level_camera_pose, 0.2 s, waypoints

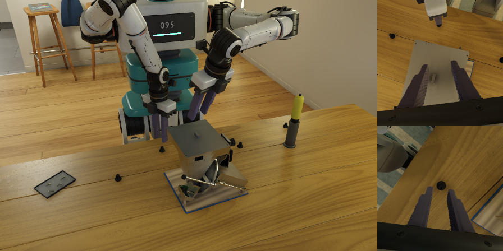R -103 686 1008, 0 100 1, 75 0 -66, 30. L 31 495 863, -26 93 25, 71 1 70, 44. Base. Camera 753, 0 53 85, 100 0 0
R474672502500600501575500434030 L508624466474593525571501570044 B500500500

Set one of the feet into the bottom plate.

L508620469452582530554501584044
